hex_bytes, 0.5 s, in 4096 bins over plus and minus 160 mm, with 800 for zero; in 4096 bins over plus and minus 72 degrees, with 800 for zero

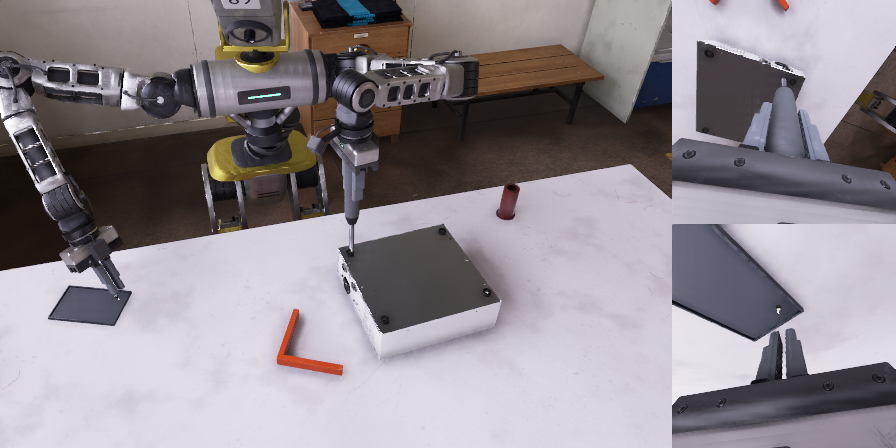R -475 903 850, 37 89 -27, 58 1 82, 6. L 34 669 890, 0 100 0, -41 0 91, 30. Base. Camera 1710, 0 65 76, 100 0 0

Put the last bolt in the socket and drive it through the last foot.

82D7EA81B81A818859ED1800800800800800800FFD800800800
